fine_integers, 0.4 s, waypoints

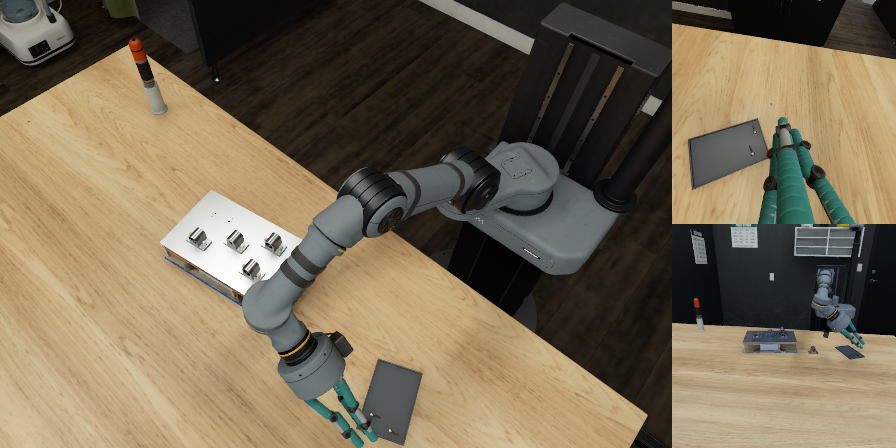R 666 74 99, 1 73 -68, 66 51 56, 17. Base. Camera 865 187 1080, -42 -38 -83, -67 74 0
66601,7436,9902,-9375,-24903,-10829,1738,0,0,0

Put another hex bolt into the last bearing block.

61074,5144,3048,-7461,-25302,-6185,1737,2,1,0
